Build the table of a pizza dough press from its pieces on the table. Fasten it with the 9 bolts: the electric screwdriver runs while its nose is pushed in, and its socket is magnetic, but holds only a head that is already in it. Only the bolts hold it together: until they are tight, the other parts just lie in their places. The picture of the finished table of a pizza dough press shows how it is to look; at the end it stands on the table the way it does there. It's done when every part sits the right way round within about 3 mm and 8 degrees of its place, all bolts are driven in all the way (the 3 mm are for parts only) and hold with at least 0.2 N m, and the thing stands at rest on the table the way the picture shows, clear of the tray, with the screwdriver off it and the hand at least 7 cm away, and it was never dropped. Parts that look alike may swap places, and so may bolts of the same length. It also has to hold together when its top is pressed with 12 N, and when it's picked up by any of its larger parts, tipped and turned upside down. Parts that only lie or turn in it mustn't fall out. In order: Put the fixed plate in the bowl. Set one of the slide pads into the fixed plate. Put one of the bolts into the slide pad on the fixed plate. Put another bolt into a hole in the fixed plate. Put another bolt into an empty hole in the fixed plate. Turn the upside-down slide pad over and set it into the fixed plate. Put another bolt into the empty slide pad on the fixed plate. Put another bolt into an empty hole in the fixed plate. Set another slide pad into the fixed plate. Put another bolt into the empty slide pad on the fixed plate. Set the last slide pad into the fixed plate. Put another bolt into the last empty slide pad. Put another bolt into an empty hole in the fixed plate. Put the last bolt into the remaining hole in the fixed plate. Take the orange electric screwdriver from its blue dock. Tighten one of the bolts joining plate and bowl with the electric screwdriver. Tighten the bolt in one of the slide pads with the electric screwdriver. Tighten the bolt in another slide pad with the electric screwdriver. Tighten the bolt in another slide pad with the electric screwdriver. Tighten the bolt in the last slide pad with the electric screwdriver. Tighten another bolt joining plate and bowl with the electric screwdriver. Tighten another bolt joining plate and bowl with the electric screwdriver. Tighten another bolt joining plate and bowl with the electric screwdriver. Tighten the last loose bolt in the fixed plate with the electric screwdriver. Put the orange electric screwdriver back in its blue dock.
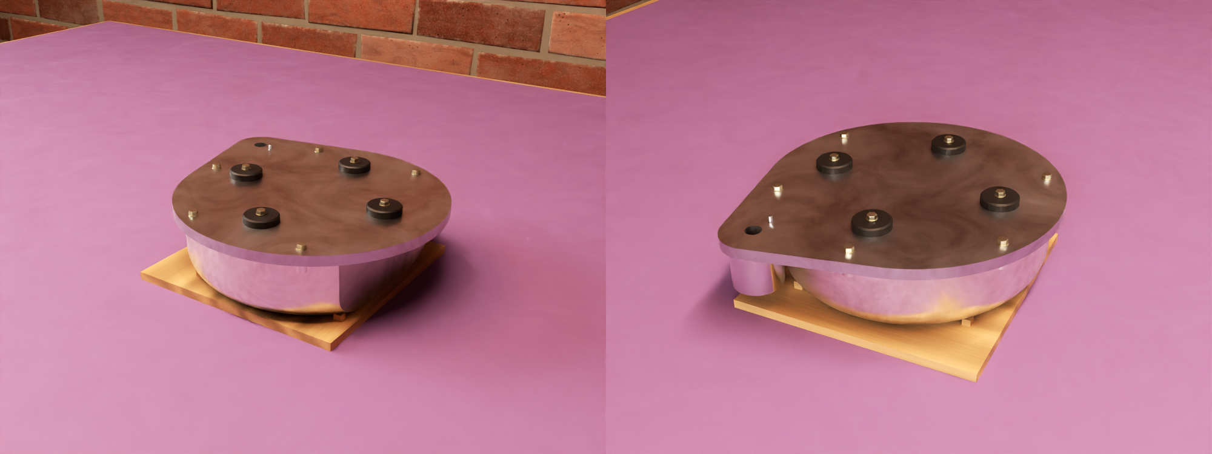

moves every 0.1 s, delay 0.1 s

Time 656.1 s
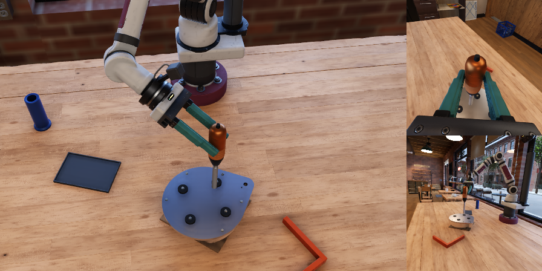C551 R503680390575549456450499413035

R450494515501512500500
R451494517500512501500
R451495518500513500500
R450496519500513500500
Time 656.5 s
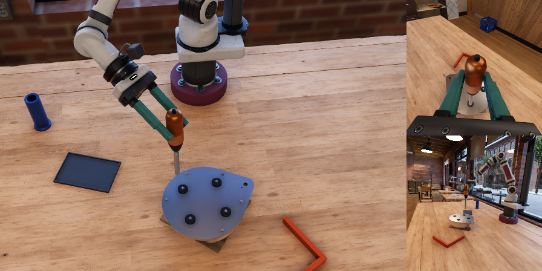C551 R482677397566549443435499424035

R449497520500513500500
R450497521500513500500
R451497522500513500500
R453498522500512500500
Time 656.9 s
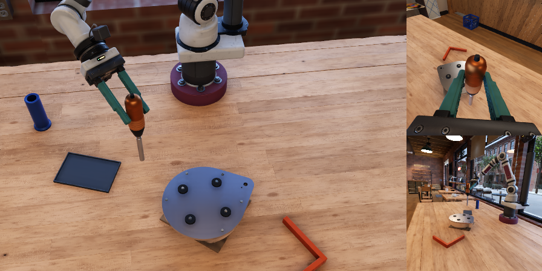C551 R464676405556549433424499435035

R453499522500512500500
R452499523500513500500
R452500525500514500500
R452500526500514500500
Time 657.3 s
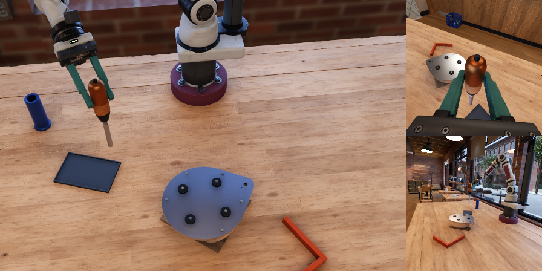C551 R444675414543549424413499450035

R453500527500513500500
R454500527500512500500
R455500528500513500500
R455500530500513500500
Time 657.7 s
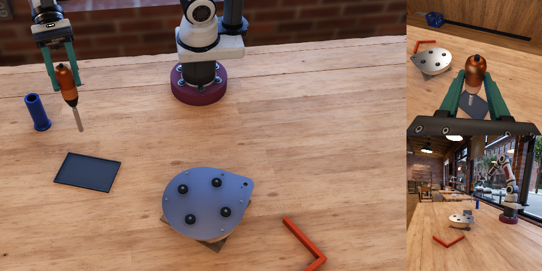C551 R422675427527549417405500469035

R454499531500514500500
R454499531500514500500
R455500532500514500500
R457500534500514500500
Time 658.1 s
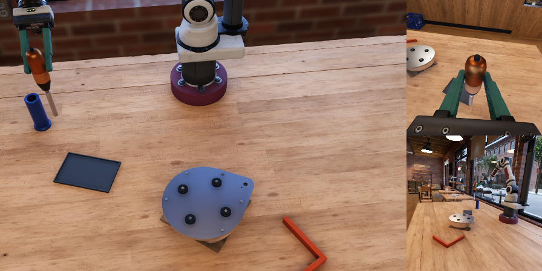C551 R406675438513549414401500485035

R463501533500514501500
R470502529500513501500
R480503521500509500500
R488504513500505500500
